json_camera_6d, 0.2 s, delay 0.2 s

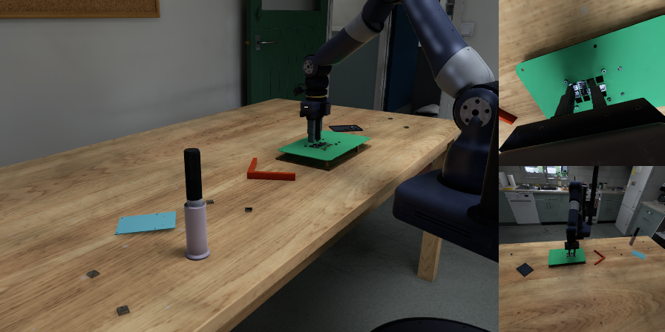R 207 -91 1358, 2 95 32, 61 -27 75, 30. Base. Camera 417, -1 -95 -33
{"arm": {"position": [0.207, -0.091, 1.358], "rotation": [-0.794, -0.185, 0.579, 0.608, -0.266, 0.748], "gripper": 0.030}, "base": [0.000, 0.000, 0.000]}

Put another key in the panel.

{"arm": {"position": [0.206, -0.113, 1.351], "rotation": [-0.794, -0.186, 0.579, 0.608, -0.266, 0.748], "gripper": 0.030}, "base": [0.000, 0.000, 0.000]}
